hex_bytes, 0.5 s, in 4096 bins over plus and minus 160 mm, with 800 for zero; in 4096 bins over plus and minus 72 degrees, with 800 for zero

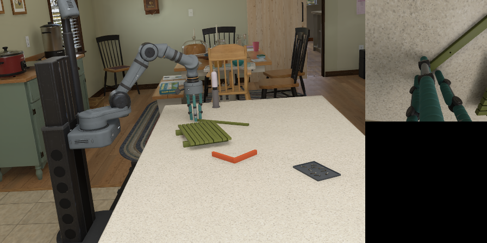R 19 613 2245, 0 100 -1, 85 -1 -53, 40. Base. Camera 631, -2 27 96, 100 8 0

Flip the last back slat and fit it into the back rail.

7D386D6547FE800944A41800800800
